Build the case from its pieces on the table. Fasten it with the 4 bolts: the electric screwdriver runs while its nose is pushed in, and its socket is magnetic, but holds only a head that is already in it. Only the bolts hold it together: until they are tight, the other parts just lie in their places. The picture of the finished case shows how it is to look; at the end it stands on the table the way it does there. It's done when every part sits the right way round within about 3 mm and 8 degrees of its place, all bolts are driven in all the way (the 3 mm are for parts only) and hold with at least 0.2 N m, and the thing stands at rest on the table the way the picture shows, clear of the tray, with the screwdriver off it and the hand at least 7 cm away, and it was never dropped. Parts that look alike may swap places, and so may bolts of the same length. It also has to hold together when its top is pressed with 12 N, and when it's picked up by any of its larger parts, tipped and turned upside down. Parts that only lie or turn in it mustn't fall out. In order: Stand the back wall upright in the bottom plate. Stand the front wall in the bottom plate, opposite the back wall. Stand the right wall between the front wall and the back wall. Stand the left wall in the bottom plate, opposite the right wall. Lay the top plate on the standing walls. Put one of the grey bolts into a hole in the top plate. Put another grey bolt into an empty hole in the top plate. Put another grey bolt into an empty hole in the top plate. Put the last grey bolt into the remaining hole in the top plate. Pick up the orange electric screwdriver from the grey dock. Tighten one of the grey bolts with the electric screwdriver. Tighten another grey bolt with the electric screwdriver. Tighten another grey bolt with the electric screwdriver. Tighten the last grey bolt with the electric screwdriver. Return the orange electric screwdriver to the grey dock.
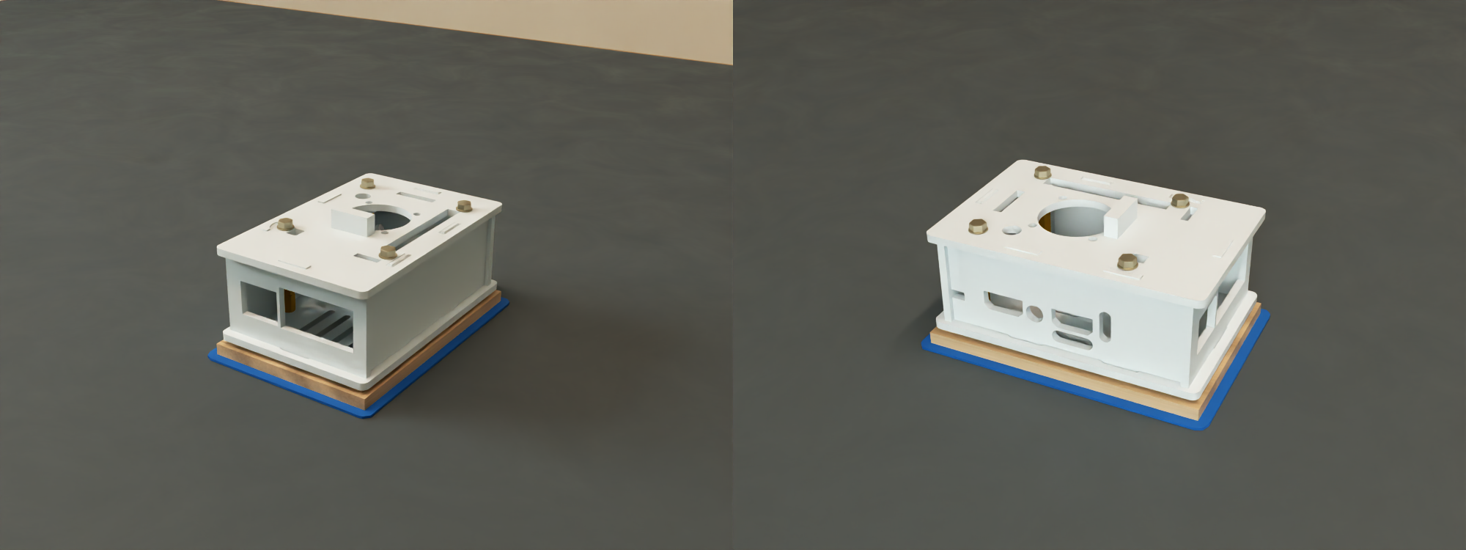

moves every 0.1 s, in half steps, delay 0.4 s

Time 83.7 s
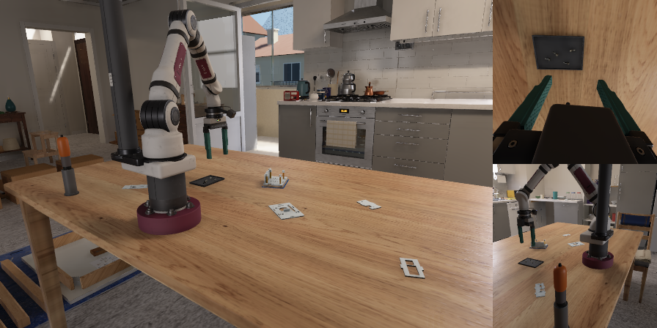C515 R467569557502600500567499574075

R433502503500518500500
R425502502502520501497
R430502501501518503500
R447502499499514502500
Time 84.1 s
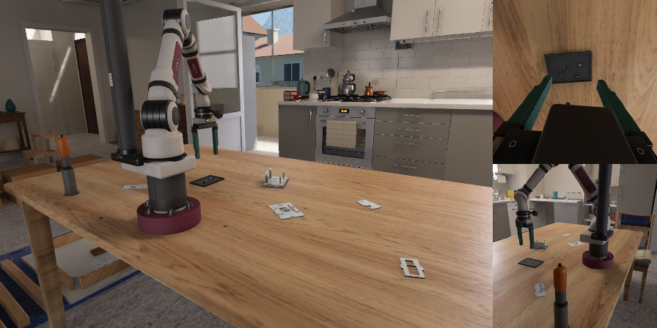C515 R457569557501600500573499568078

R462502499499512502500
R460502498501512503500
R446504497501514503500
R427508495500518500500
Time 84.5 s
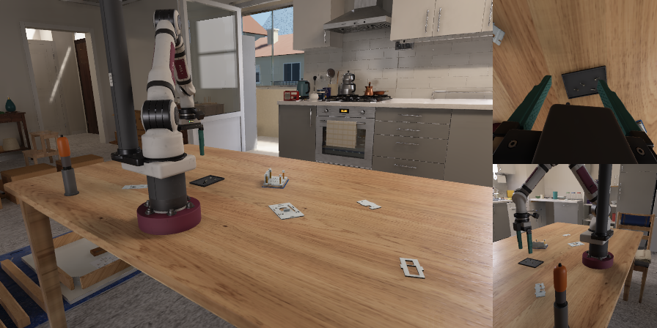C515 R443570558502600500582499557076

R422510492500520500500
R433508491501518503500
R450508494501514503500
R460506498501510503500
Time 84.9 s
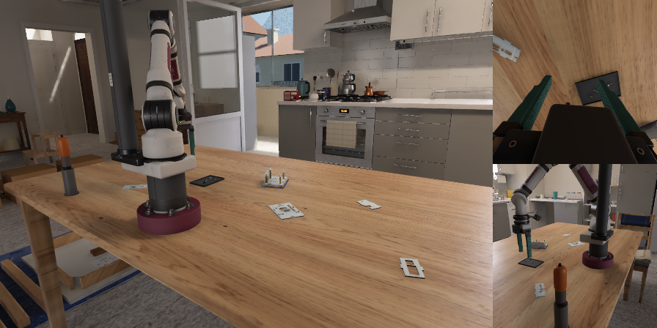C515 R433570558501600500587499549076

R456508495501510503500
R439510490499516502500
R421514484499520502500
R410516480501524503500
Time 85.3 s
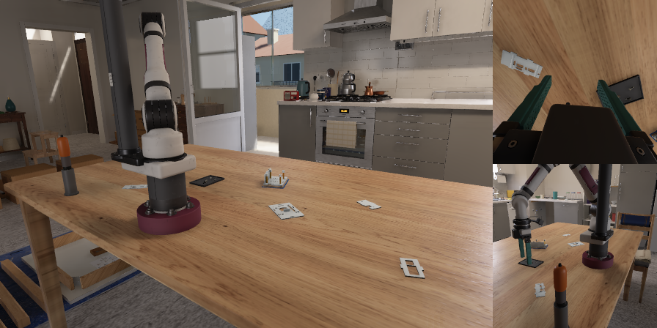C515 R420572556502600500592498538076

R412518481501524503500
R420518482499522502500
R438516487501518503500
R461518491501510503500
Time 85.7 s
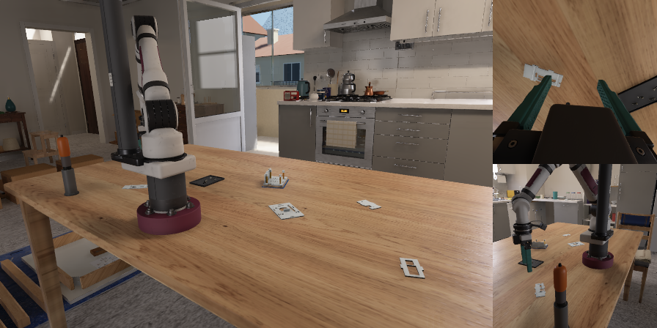C515 R406574554501600500596499526076

R480520495499504502500
R492522498499502502500
R497518498
R498510499
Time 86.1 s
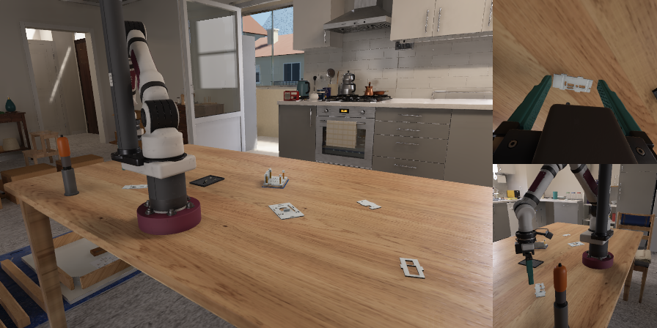C515 R391578551501600501599499512076

hold
R502500501
hold
R500500500
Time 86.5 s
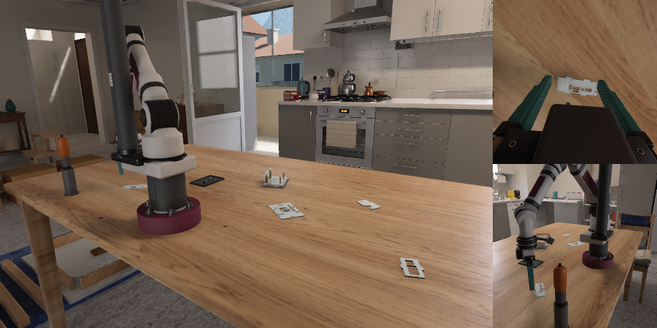C515 R389582551500600500599500511076

hold
hold
hold
hold
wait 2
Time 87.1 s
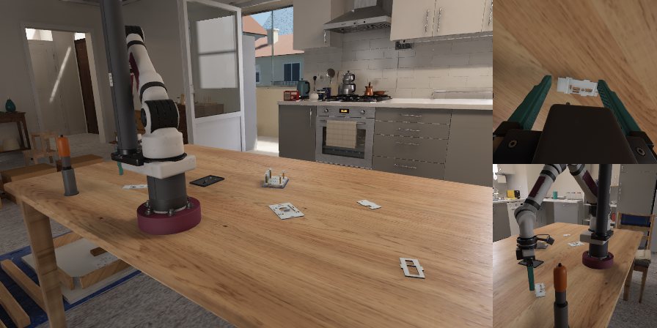C515 R389582551500600500599500511076

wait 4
R500500500500500500494
R503506499500502500500
R507518500497504501485
R509530501493508500500
R512540500491510499500
R510540499494508499500
R505532499
R502520497
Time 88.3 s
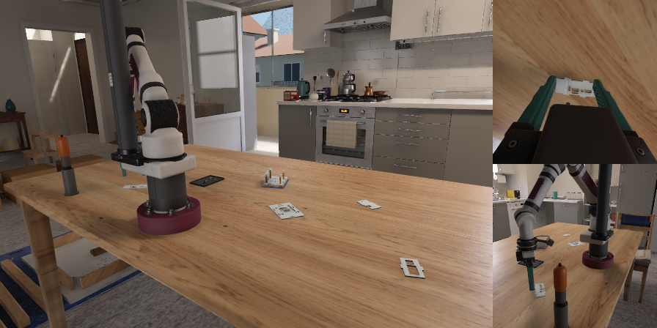C515 R390585551500600499600500509061

R499510495500500500494
R500504493
R501502491500500500491
R501502491
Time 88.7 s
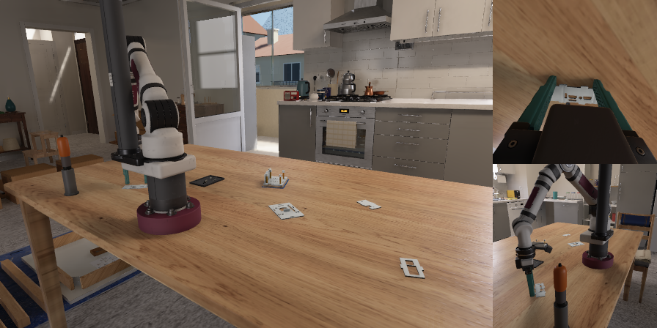C515 R392592551500600495600500504061

R501502491500500500495
R501502491
R501502491
R500502493
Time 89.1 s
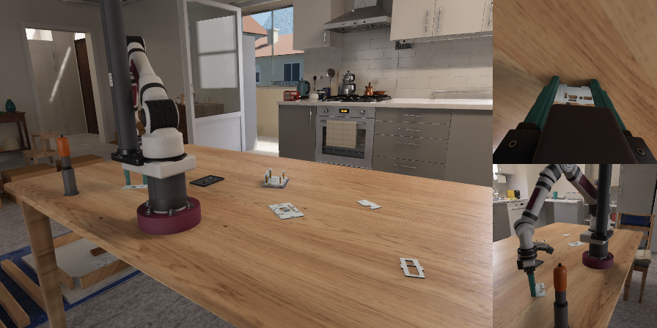C515 R392593549500600495600500504052

R500502493
R500502493
hold
hold
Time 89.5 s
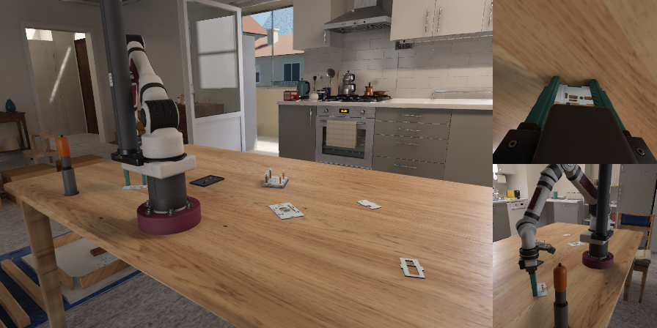C515 R392593548500600495600500504050

hold
hold
hold
hold
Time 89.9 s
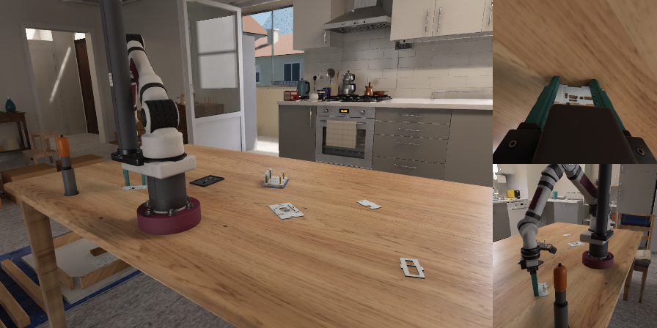C515 R392593547500600495600500504050

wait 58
R500498500
R500488500
R502474501
R504460500
R511448504498504499500
R526442508499510497500
R541440512499516497500
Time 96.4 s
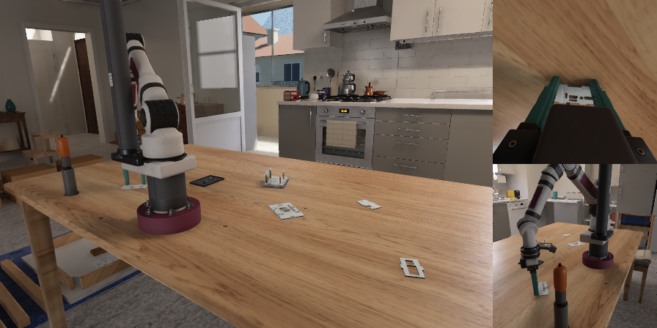C515 R392591547500600495600500504050

R554432515499522495500
R563428518499526495500
R567426520500526493500
R571430518500528493500
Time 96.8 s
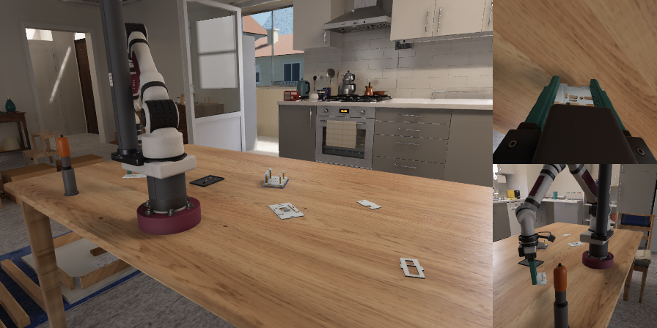C515 R396580548500600495600500499050

R575438518500530493500
R576450516501530494500
R568464514501526494500
R557478510500522493500
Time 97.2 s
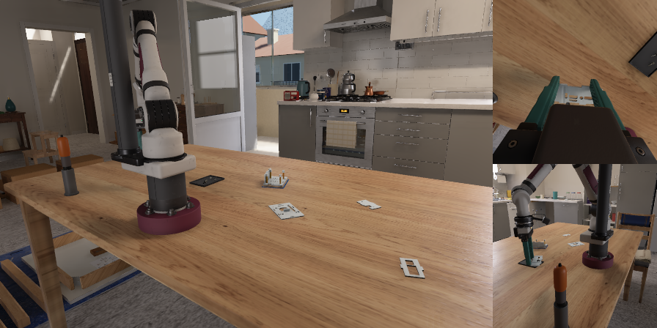C515 R409565552502600495598497482050

R543486506499516495500
R536490505500516496500
R550490506502520497500
R565492508503526495500
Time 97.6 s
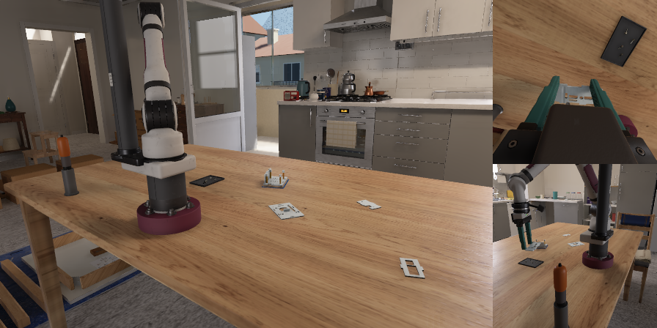C515 R424555555504600495593494462050

R578496508501532494500
R578500508501532494500
R565502508501524494500
R548502505501518494500
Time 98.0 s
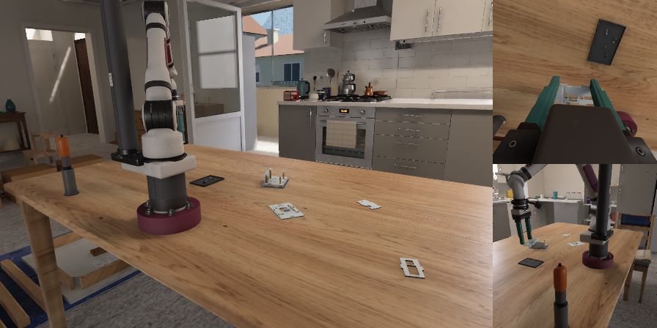C515 R434553556505600494586492450050

R540504502503516495500
R545506503502518497500
R562508504503524495500
R576512505503528495500
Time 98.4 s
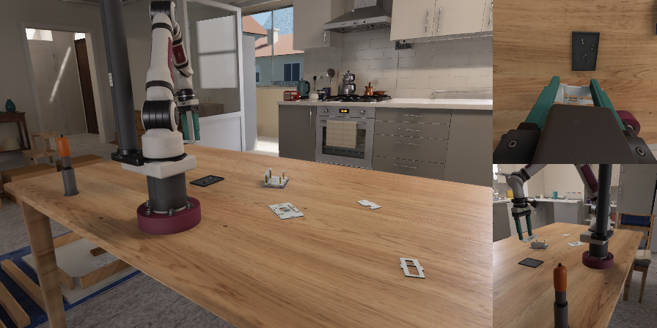C515 R448553557508600494574490434050

R581514503504530493500
R573514501504528493500
R555512497501520494500
R540510498500514496500
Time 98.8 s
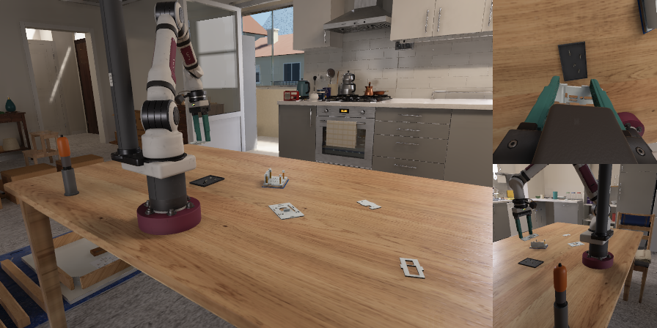C515 R460555558509599494563490423050

R538510499502514497500
R550512497502518497500
R570516492503524495500
R583522488504528493500
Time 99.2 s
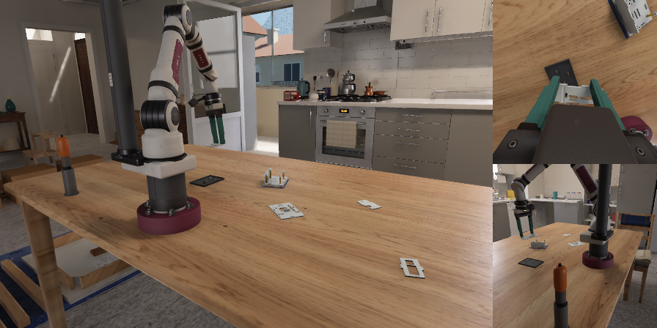C515 R474557558511599494548489413050

R585524485506528494500
R575522486504526493500
R555516488503518495500
R542510492502514497500
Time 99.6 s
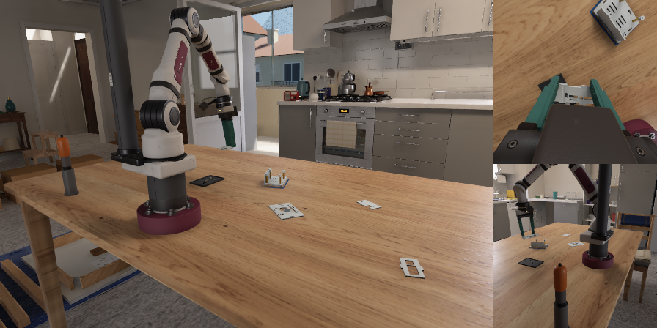C515 R486560557512599494534490407050

R539510493502512497500
R549514491502516497500
R567520484503522495500
R582526478503526495500
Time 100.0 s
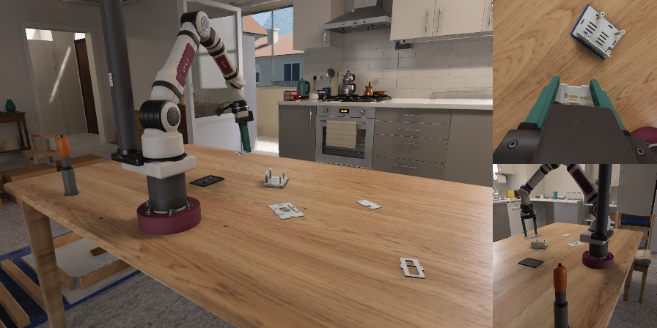C515 R500564554514599494518491402050

R589528473506528494500
R593528471507528492500
R592528468505528491500
R589528466504526493500
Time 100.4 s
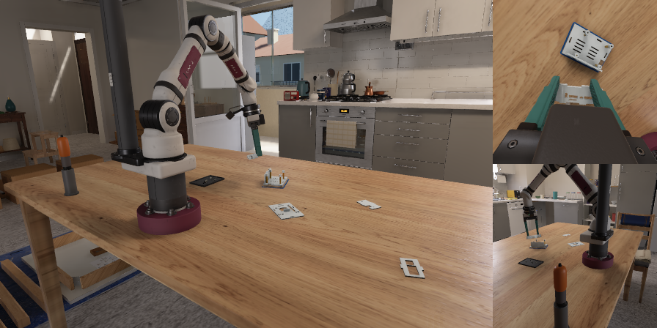C515 R512568551515599494505493400050

R582524467503524495500
R569520473503520495500
R547512483503514495500
R527506490502508497500
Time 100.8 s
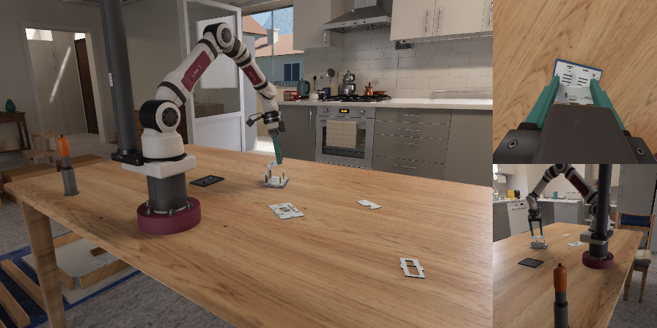C515 R532574544518598494484496401050

hold
hold
R500500500
hold
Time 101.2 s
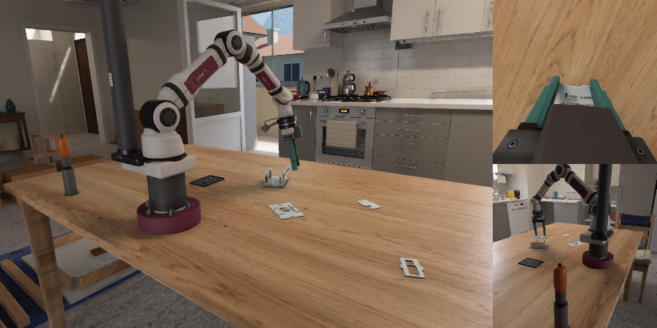C515 R544578539519598494471499404050

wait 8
R499506502
R499514502
R498524503
R498532503
R498532503
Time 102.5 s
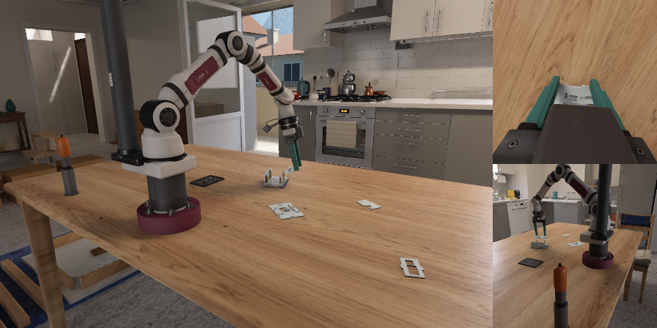C515 R545578539519598494471499404050

R496526502
R492518502
R491510504
R491506504
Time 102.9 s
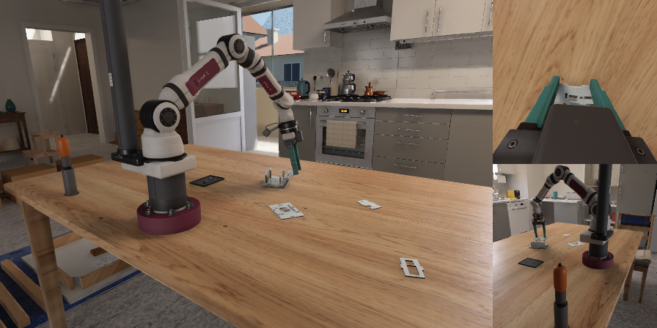C515 R545583539519598493471499404050

R491502504502500501500
R492496502503500506500
R492492502505500515500
R489490503505500519500
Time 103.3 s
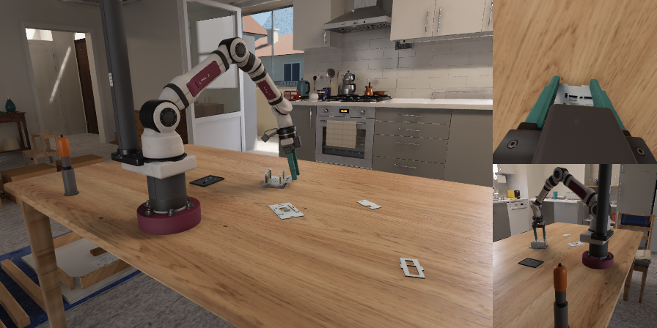C515 R543587540520598493471499404050

R485488505506500522500
R483488506506500522500
R481492505508500523500
R481494505508500523500
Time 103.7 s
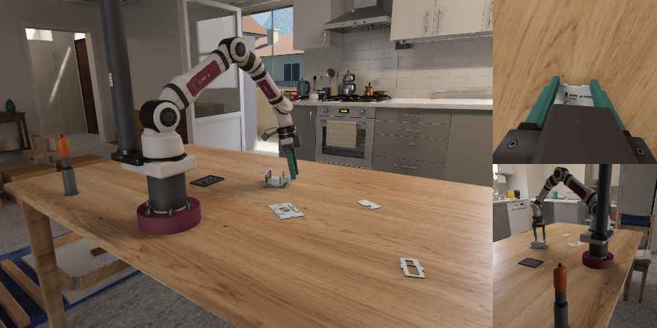C515 R542586540516599495471500404050

R481496505507500520500
R484498504506500517500
R485500505504498516500
R488502505504498514500
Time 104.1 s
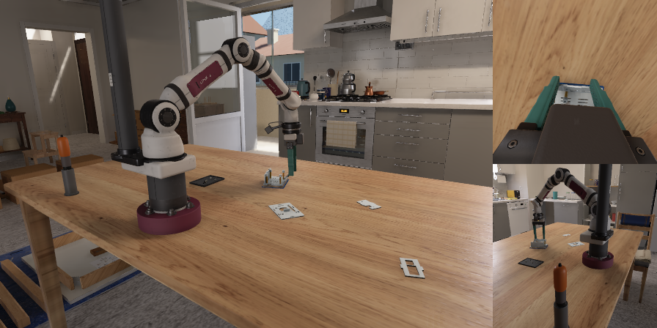C515 R540583541501600500471500404050

R489502503504500509500
R493498500506502506500
R497494501509502501492
R500494500510500499500
